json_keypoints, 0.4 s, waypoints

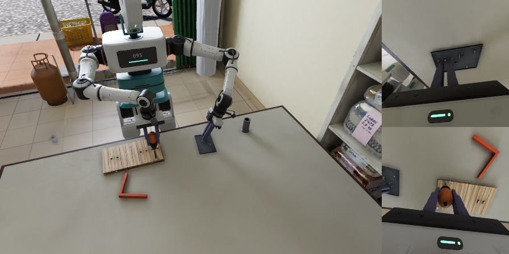R 518 -6 910, 0 0 -100, 3 -100 0, 38. L 427 292 784, -4 -40 -92, 100 -10 0, 9. Base. Camera 1398 -36 1761, -73 18 -66, 26 97 -2
{"right": {"points": [518.2, -5.9, 1030.1, 516.9, 22.9, 910.1, 518.9, -34.5, 910.0]}, "left": {"points": [432.4, 339.8, 893.8, 441.7, 290.3, 783.9, 412.6, 293.2, 784.0]}, "base": [0.0, 0.0, 0.000]}

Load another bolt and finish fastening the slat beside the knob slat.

{"right": {"points": [518.2, -5.8, 1029.1, 517.0, 18.0, 909.1, 518.7, -29.5, 909.1]}, "left": {"points": [432.6, 339.3, 889.8, 442.2, 289.7, 779.9, 412.8, 292.6, 780.0]}}
